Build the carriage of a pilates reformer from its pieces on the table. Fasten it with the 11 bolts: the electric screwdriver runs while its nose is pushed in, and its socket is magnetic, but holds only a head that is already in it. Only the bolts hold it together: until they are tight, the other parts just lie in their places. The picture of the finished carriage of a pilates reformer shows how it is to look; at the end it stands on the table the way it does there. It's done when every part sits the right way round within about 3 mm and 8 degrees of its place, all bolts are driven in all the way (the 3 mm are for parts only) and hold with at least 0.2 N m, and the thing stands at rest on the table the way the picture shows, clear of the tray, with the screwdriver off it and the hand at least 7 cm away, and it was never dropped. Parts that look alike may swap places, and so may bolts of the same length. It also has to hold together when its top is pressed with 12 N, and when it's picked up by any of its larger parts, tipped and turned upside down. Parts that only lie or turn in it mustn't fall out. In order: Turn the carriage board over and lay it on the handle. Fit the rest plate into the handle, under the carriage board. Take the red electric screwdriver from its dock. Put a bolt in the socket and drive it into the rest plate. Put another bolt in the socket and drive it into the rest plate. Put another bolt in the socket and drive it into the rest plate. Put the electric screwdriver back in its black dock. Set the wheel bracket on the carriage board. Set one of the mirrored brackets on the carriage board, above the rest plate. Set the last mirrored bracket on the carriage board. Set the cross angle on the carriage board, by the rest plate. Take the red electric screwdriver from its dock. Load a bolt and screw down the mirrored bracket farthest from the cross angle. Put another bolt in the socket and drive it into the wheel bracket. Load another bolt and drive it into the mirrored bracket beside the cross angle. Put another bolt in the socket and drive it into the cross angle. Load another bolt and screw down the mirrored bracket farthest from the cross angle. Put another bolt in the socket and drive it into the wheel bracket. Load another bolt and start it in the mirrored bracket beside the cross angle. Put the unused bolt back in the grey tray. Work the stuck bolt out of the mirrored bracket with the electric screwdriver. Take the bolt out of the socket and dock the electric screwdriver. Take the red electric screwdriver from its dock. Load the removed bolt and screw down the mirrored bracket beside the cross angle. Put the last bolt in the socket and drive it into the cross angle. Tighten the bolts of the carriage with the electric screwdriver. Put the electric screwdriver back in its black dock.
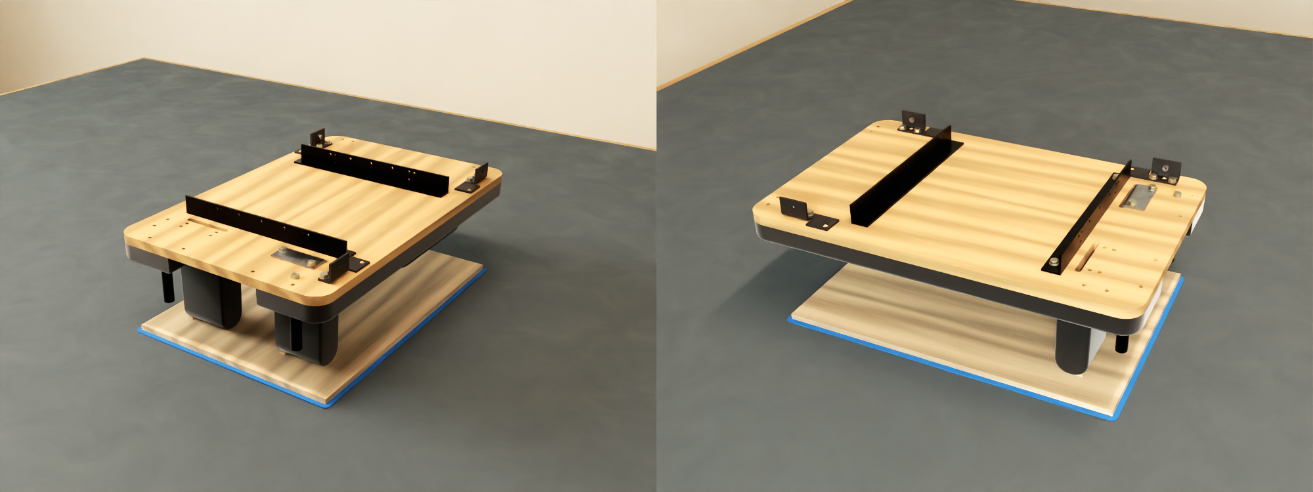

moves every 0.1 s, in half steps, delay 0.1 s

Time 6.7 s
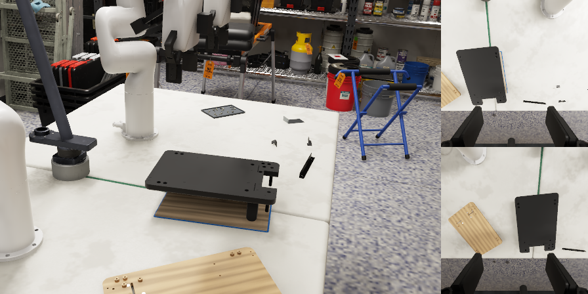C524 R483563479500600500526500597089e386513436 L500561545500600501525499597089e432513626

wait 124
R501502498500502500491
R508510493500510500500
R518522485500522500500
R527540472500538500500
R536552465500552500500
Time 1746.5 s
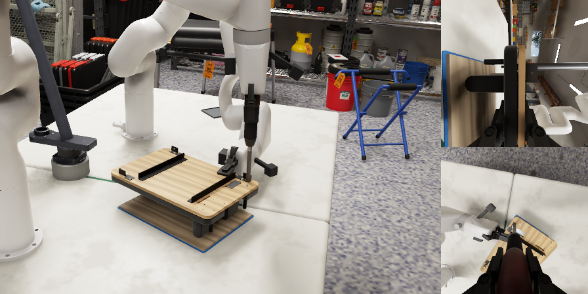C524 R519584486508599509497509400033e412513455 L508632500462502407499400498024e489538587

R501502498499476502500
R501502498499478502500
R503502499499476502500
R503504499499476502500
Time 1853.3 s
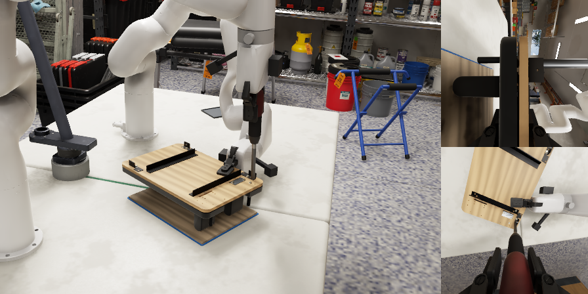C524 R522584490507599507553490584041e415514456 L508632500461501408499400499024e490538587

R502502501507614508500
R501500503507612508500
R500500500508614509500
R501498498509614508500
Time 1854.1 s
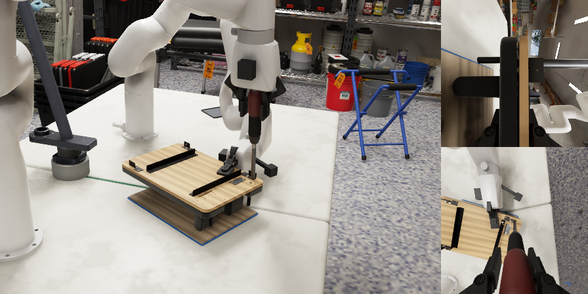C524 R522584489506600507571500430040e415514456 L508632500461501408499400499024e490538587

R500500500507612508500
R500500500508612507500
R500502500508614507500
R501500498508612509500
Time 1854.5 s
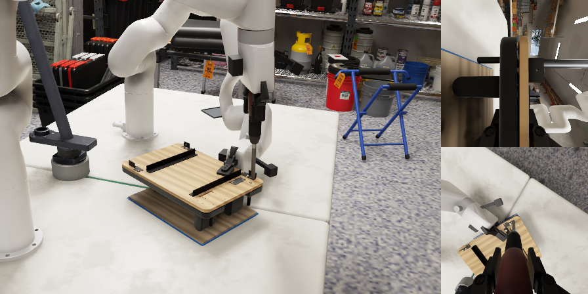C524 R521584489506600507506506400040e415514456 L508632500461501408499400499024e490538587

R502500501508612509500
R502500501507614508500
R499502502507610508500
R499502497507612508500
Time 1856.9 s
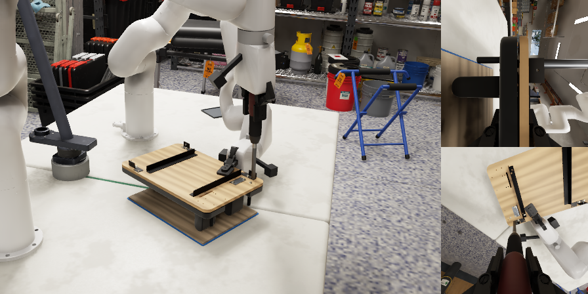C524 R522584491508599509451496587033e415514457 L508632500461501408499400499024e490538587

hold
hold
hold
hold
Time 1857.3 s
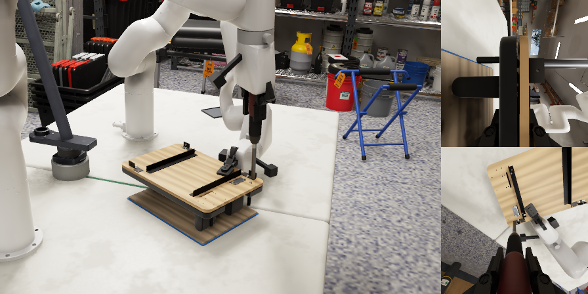C524 R522584491507599509451496587033e415514457 L508632500461501408499400499024e490538587

hold
hold
hold
R500502500498496503500
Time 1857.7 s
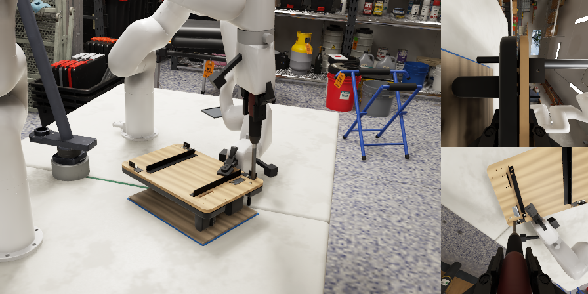C524 R522584491508599509451496587033e415514457 L508632500461502408500400498024e490538587

R501502498496482502500
R503502495497470501500
R504500493497464501500
R503498495496464502500
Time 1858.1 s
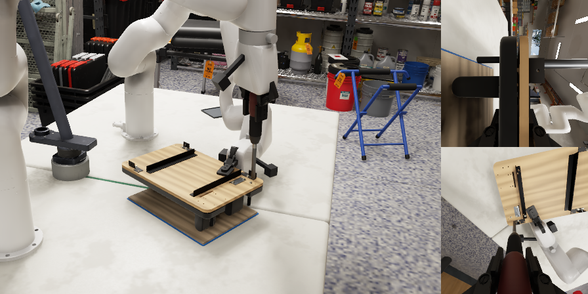C524 R523584490506599511436496577033e416514457 L508632500461502408499400499024e490538587

R504498498496462502500
R505498499497462501500
R505498499497462501500
R505498499499462502500
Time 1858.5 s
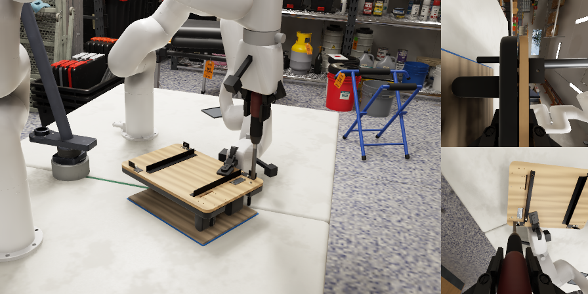C524 R523584490503599511417496556033e418515457 L508632500461501408499400499024e490538587

R506498497497462501500e515506511
R506498497497462501500
R505500499497464501500
R505498499497464501500
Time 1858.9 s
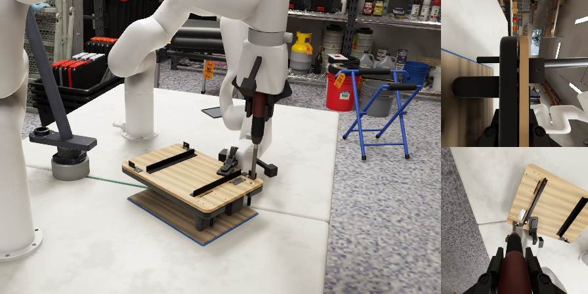C524 R524584490500599511405496531033e421516458 L508632500461501408499400499024e490538587

R505498499497462501500
R504500500497462501500
R506500501498464499500
R504500500500464500500
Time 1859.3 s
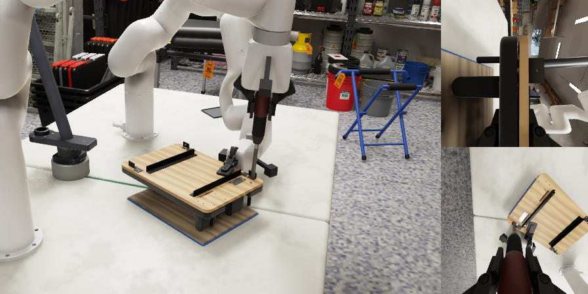C524 R525584490497599510400496504033e424517459 L508632500461501408500400499024e490538587

R506500501498462499500
R504500500498462499500
R506500501498462499500
R505500499498464499500
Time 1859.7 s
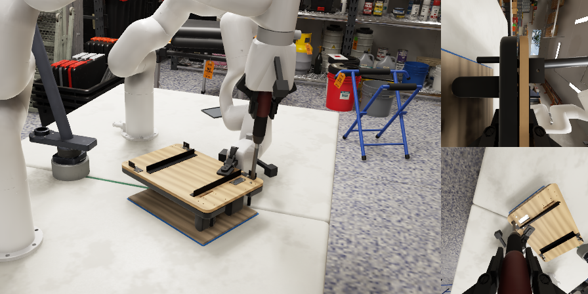C524 R526583490494599510403496476033e427519459 L508632500461501408500400499024e490538587

R502500504497464498500
R503498502496462500500
R505500503496464500500
R506500501498464499500
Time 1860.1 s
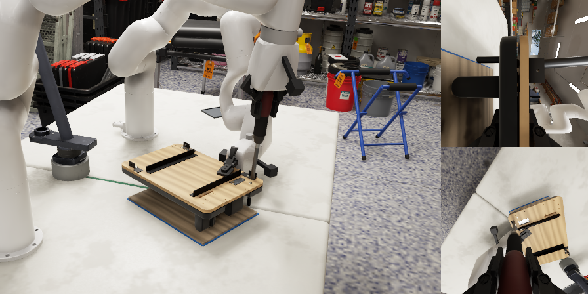C524 R527583490492599507413497451033e429520459 L508632499461502408499400499024e490538587

R505502503499462502500
R503502502498462499500
R502500504498464499500
R501502505497468498500
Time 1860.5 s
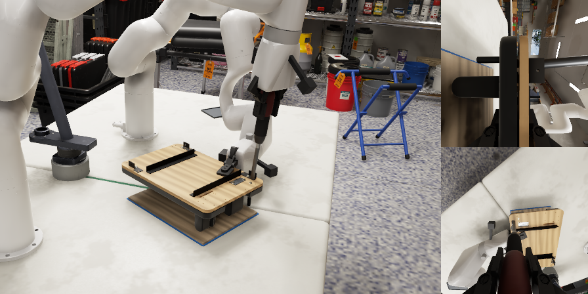C524 R528583491490599506430497429033e432521460 L508632499461501408500400499024e490538587

R501502503497480498500
hold
hold
hold
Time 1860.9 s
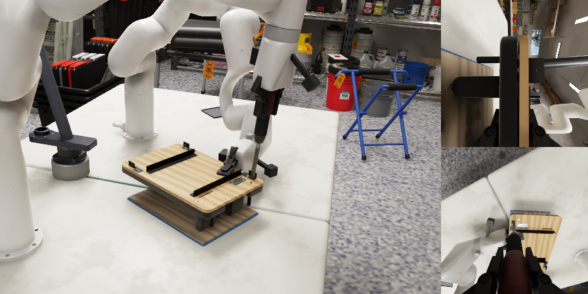C524 R528583492490599504436497423033e432521460 L508632500461502408500400499024e490538587

hold
R500502500497500501500
hold
hold
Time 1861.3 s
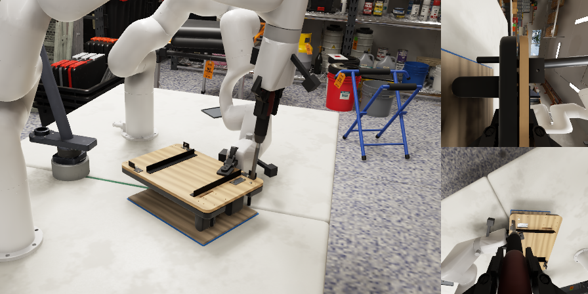C524 R528583492489599505436497423033e432522460 L508632500461501408500400499024e490538587

R501502498
hold
R500502500498494499500
R502502501498480499500
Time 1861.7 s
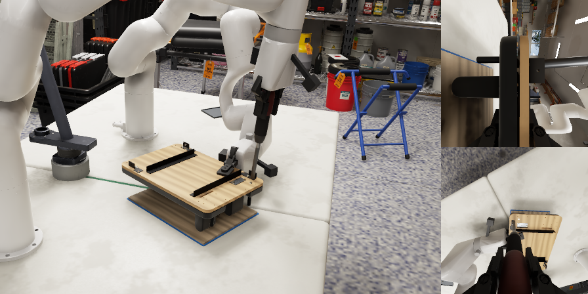C524 R528583492490599504439497421033e432522460 L508632500461502408499400499024e490538587

R502502504498468499500
R502502504498462499500
R502502504498462499500
R499504506498462499500
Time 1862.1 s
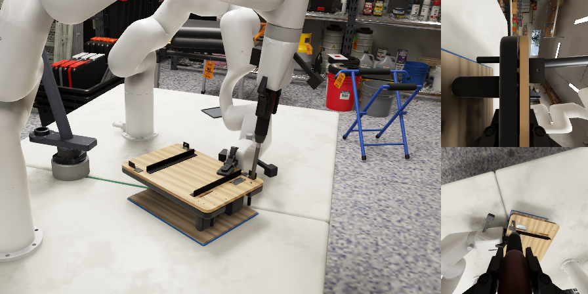C524 R528583492490599501459497409033e433522460 L508632500461501408499400499024e490538587

R500502504498462499500
R499500506498462499500
R499500506498462499500
R499502506498462499500
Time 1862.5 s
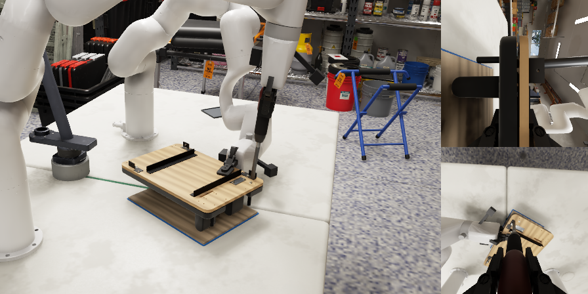C524 R528583494489599498486497401033e434523461 L508632500461502408499400499024e490538587

R500502504498462499500
R500502504499462497500
R498500503498464499500
R498500503498464499500
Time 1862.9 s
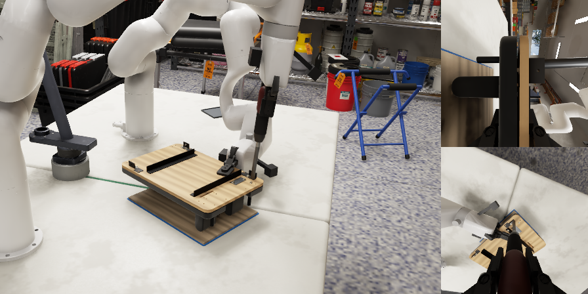C524 R528583494490599496513497401033e434523461 L508632500461501408499400499024e490538587

R498504503498462499500
R498502503498462499500
R496502507499462497500
R495504504499462497500
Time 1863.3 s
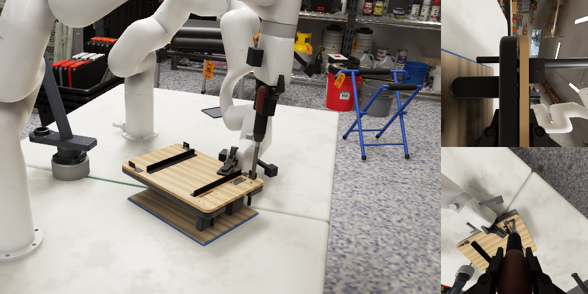C524 R527583495491599493540497408033e434523461 L508632500461501408500400499024e490538587

R495502504499462497500
R495504504499462497500
R496500502501464498500
R496500502501464498500
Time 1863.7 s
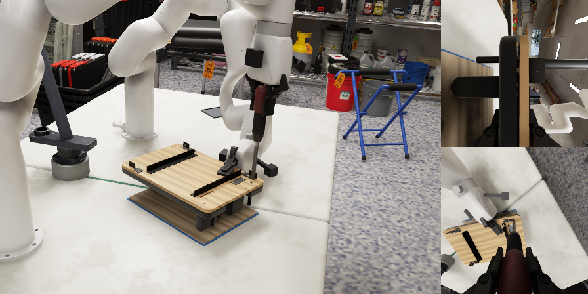C524 R526583496494599491563496423033e432521461 L508632500461501408499400499024e490538587

R495502504501462498500
R495502504501462498500
R495502504503462499500
R495500504503462499500
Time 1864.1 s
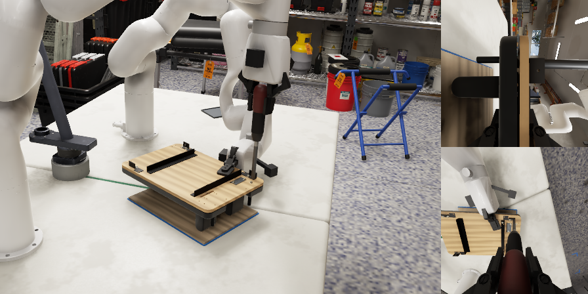C524 R526583496497599488582496443033e430520460 L508632500461501408499400499024e490538587

R496500502503464499500
R496500502504462500500
R496502502504468500500
hold
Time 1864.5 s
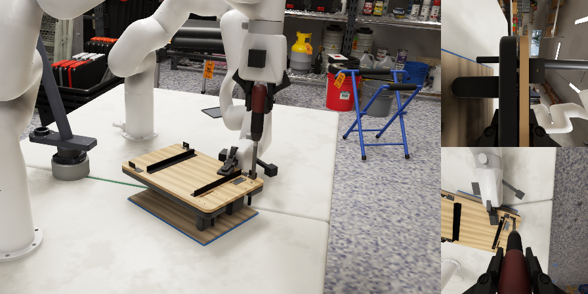C524 R525583496500599489594496467033e428519459 L508632500461502408499400499024e490538587

R498500503
R499500502503500499500
R499504502
R500500500
